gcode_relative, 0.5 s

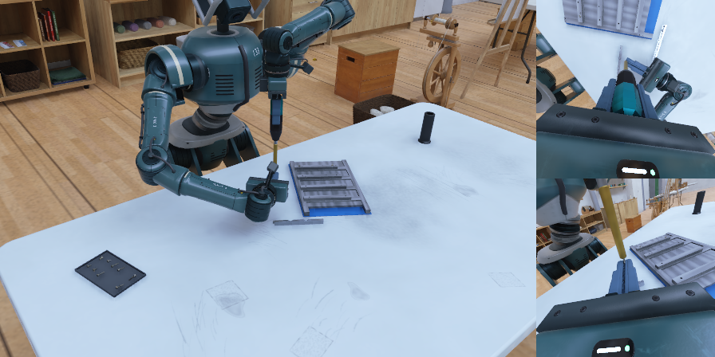R 392 -71 852, -64 76 -12, 77 64 1, 2. L 383 -65 1034, 1 0 -100, 80 -59 0, 34. Base. Camera 1356 -873 1575, -67 54 -50, 62 79 3

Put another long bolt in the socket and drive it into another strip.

T1 G91 G1 X0.0 Y0.0 Z0.0 A0.0 B0.0 C0.0 S0.0
T2 G91 G1 X0.2 Y-0.1 Z-0.7 A0.0 B0.0 C20.4 S0.3
